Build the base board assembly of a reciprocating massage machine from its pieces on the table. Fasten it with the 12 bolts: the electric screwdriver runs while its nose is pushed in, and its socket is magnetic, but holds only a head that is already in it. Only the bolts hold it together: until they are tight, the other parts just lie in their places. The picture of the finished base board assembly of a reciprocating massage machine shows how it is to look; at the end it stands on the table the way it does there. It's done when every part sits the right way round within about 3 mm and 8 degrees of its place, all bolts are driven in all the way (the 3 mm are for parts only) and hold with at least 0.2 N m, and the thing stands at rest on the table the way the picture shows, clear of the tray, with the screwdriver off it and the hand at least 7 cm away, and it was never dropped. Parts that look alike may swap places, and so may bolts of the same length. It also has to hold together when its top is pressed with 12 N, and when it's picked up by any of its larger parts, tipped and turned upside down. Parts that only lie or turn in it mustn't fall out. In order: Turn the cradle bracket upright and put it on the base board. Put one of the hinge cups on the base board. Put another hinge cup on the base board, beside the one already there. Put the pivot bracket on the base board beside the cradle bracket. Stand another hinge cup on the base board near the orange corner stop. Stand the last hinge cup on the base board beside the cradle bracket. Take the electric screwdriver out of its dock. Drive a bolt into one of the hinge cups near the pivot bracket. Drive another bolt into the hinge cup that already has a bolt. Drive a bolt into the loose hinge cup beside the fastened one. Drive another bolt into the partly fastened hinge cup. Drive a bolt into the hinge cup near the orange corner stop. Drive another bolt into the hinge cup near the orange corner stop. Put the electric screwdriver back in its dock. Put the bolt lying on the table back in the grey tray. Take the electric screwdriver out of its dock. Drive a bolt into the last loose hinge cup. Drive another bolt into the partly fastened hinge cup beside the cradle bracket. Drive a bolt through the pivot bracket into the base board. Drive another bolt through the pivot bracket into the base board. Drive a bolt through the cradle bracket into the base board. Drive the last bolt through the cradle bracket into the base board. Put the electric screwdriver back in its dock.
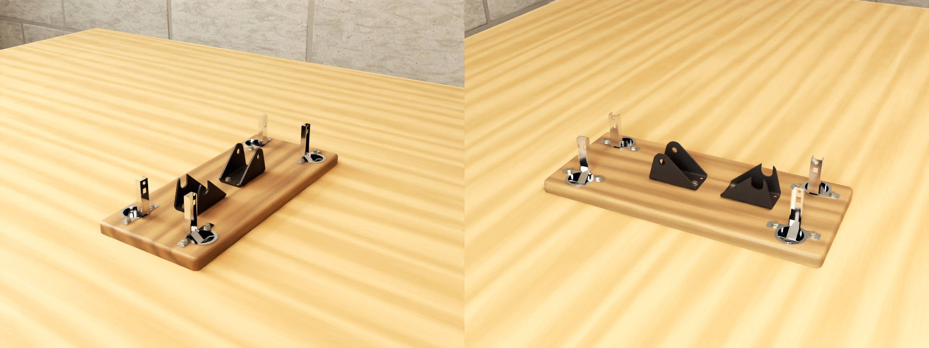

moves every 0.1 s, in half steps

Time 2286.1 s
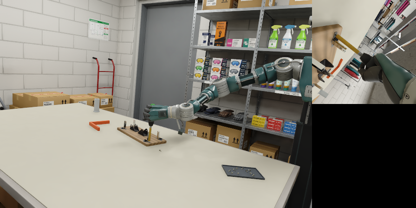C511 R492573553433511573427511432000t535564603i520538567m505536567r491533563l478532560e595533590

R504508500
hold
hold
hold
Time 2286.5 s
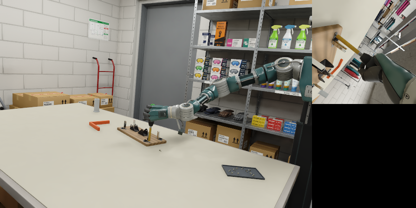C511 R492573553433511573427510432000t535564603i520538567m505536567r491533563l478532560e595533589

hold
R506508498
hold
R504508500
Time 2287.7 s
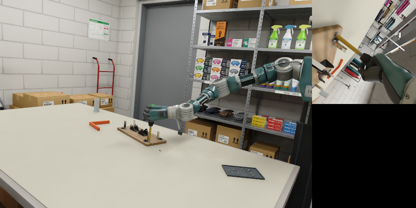C511 R492574553433511573427510432000t535564603i520538567m505536567r491533563l478531560e595534589

hold
hold
Ri501508489
Rr499511491
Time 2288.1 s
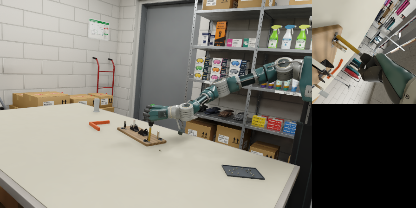C511 R492574553433511573427510432000t535564603i520538567m505536567r491533563l478531560e595534589

hold
hold
hold
Rr498511491
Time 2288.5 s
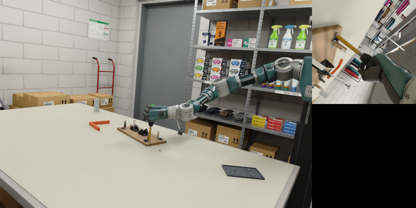C511 R492574553433511573427510432000t535564603i520538567m505536567r491533563l478531560e595534589

hold
hold
hold
hold
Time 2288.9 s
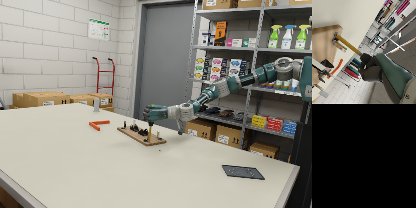C511 R492574553433511573427510432000t535564603i520538567m505536567r490533563l478531560e595534589

hold
hold
hold
hold
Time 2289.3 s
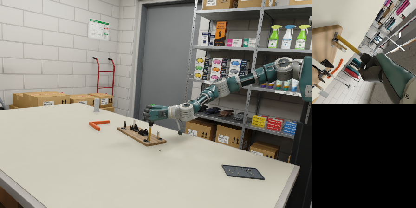C511 R492574553433511573427510432000t535564603i520538567m505536567r490533563l478531560e595534589

hold
hold
Rl501509488
hold
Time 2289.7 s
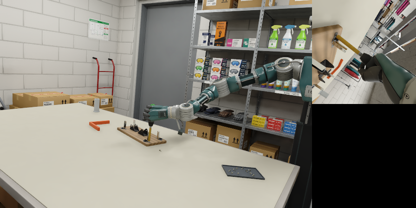C511 R492574553433511573427510432000t535564603i520538567m505536567r490533563l478531560e595534589

hold
Rr499511492
hold
hold
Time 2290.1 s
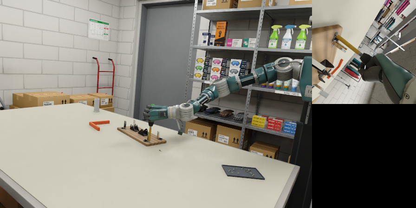C511 R492574553433511573427510432000t535564603i520538567m505536567r491533563l478532560e595534589

hold
hold
hold
hold
